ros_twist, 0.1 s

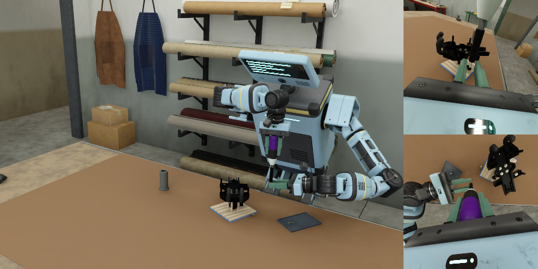R 494 96 279, 2 1 -100, 26 -97 0, 34. L 490 105 141, 17 -97 -18, -99 -17 0, 18. Base. Camera 1863 639 822, -80 -51 -31, -54 84 2

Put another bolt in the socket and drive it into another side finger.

right_twist: {linear: {x: 0.009, y: -0.008, z: 0.023}, angular: {x: 0.00, y: 0.00, z: 0.00}}
right_gripper: {position: 0.000}
left_twist: {linear: {x: -0.011, y: 0.106, z: 0.004}, angular: {x: 0.22, y: -0.06, z: -0.04}}
left_gripper: {position: 0.018}
cmd_vel: {linear: {x: 0.000, y: 0.000}, angular: {z: 0.00}}
